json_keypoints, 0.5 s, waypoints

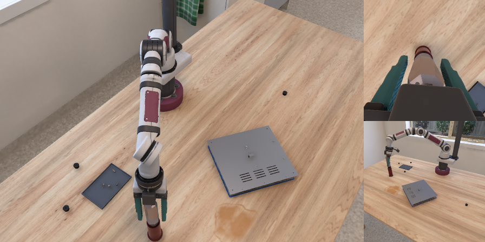R 364 -466 145, 14 -19 -97, -80 -60 0, 54. Camera 638 -694 986, -39 50 -77, 78 62 1
{"arm": {"points": [347.1, -443.3, 261.2, 393.2, -443.9, 144.4, 333.9, -487.9, 144.6]}}

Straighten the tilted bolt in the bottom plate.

{"arm": {"points": [349.8, -443.6, 364.5, 395.6, -442.8, 247.5, 337.0, -487.9, 247.7]}}
